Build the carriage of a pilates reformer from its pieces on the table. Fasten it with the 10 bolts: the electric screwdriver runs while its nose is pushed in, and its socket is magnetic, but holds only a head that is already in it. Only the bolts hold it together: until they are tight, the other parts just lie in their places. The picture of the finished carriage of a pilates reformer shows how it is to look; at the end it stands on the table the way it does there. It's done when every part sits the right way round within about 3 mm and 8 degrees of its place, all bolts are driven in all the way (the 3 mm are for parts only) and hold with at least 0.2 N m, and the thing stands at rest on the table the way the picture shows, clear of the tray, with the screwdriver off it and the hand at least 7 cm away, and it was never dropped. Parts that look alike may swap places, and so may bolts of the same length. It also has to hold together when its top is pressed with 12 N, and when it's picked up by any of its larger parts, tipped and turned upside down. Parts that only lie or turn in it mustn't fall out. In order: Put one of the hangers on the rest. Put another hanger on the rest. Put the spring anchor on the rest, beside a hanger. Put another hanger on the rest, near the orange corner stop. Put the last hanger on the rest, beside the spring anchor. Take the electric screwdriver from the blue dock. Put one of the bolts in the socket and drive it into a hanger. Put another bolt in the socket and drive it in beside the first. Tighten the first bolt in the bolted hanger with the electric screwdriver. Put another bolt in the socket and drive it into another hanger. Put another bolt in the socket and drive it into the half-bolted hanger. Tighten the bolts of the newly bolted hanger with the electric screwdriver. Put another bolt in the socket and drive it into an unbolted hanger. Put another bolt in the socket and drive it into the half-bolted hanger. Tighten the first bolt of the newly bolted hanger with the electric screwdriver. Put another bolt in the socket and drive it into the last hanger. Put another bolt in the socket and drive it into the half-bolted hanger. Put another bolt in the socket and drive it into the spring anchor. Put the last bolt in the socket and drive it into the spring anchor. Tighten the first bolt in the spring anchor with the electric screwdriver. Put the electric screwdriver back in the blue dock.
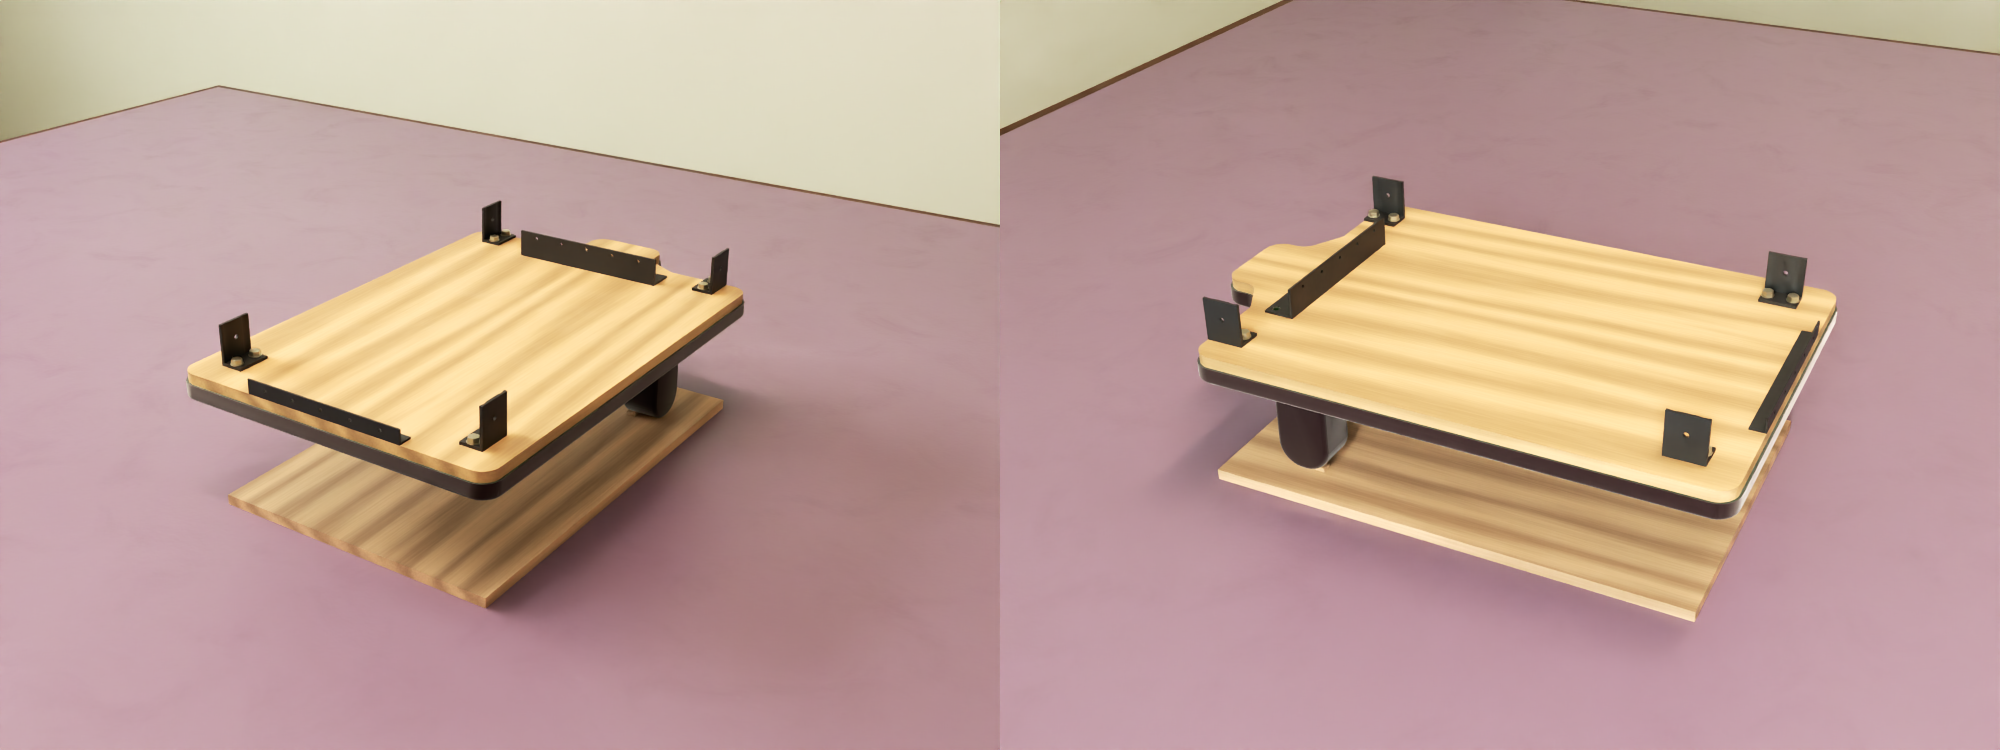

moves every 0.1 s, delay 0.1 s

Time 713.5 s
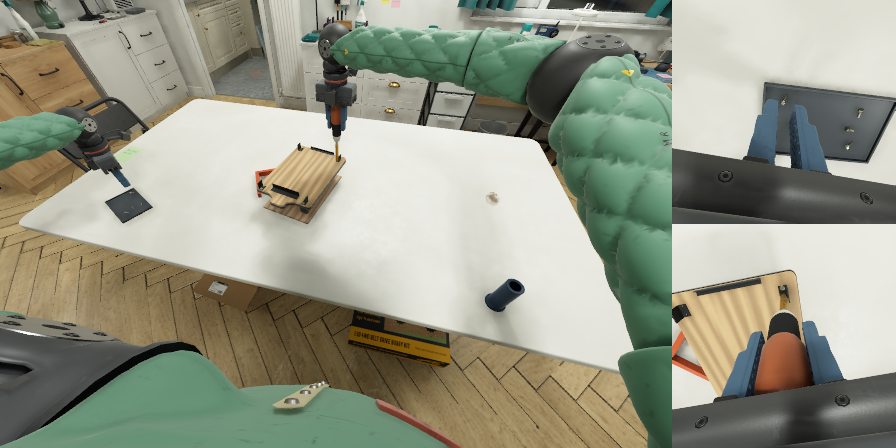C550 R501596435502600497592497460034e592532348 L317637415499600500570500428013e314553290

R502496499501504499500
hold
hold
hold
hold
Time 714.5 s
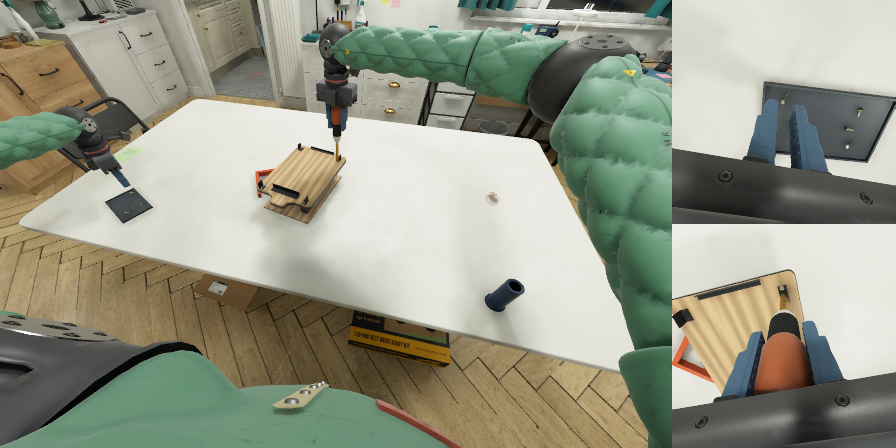C550 R501596435501600497590497456034e592532348 L317637415499600500570500428013e314553290

R502502498
R502496499500502499500
R501495499500504499500
R501496499501503499500
R501496498501503499500
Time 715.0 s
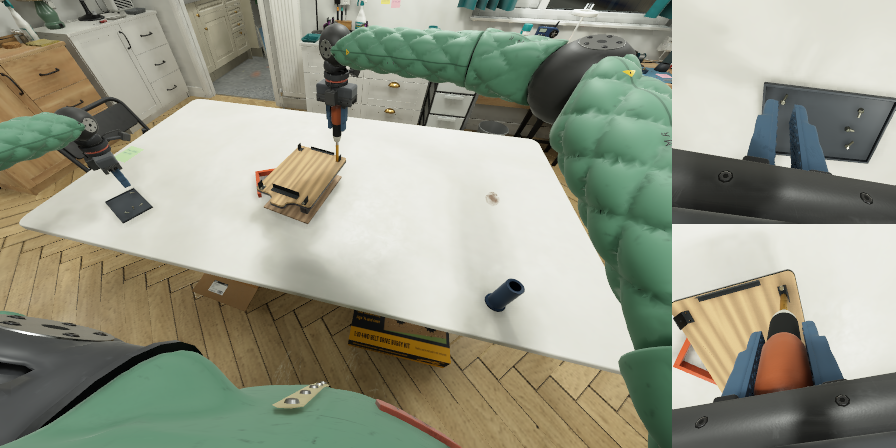C550 R501596435501600497589497455034e592532348 L317637415499600500570500428013e314554290

R501496498501503500500
R501496499501503499500
R501496499500503499500
hold
hold
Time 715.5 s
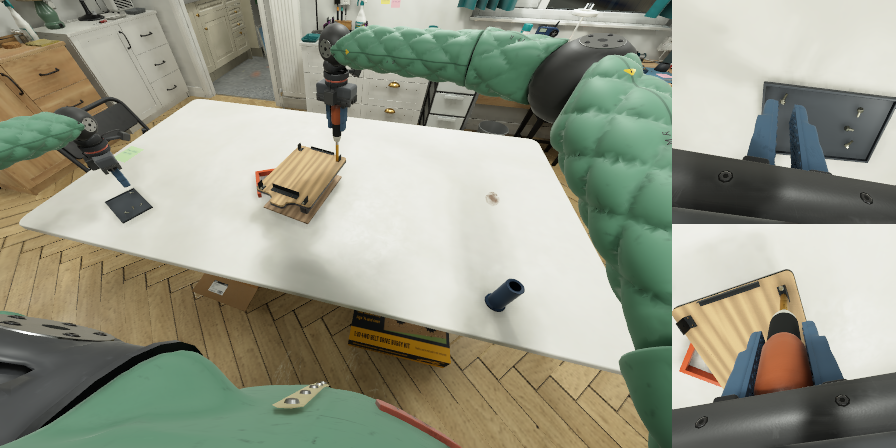C550 R501596435502600497586497449034e592531348 L317637415499600500570500428013e314553290

R501497498501500500500
hold
R501497499
hold
hold
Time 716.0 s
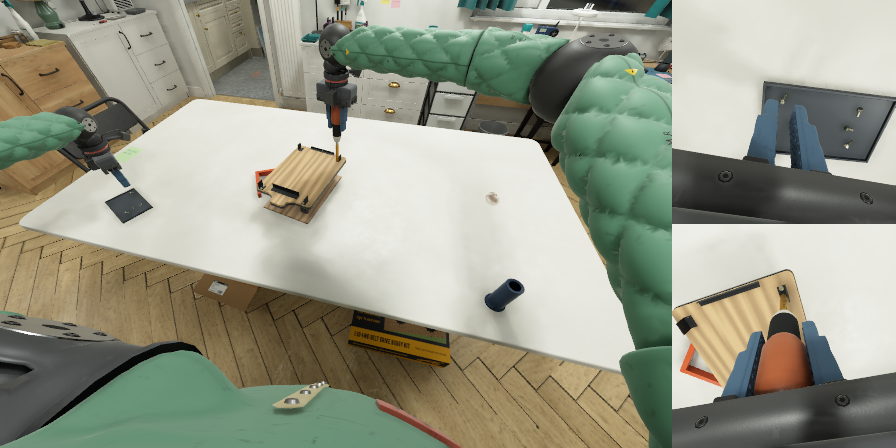C550 R501596434501600497586497449034e593531348 L317637415499600500570500428013e314553290

hold
R501502499
R502507499
R501504498501501500500
R501496499
